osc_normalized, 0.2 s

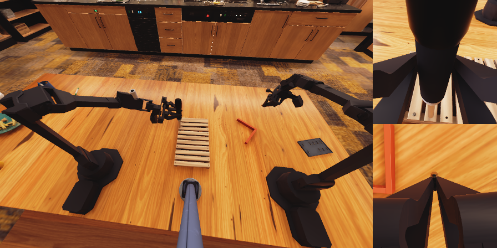R 479 -393 130, 13 20 -97, 88 -48 1, 2. L 330 88 171, 10 -94 -33, -99 -11 -1, 30. Camera -87 8 659, 58 6 -81, 11 -99 0

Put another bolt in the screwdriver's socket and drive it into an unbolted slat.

[0.035, 0.288, -0.016, 0.032, -0.018, 0.127, 1.00, 0.000, 0.000, -0.002, 0.000, 0.000, 0.000, 0.25]
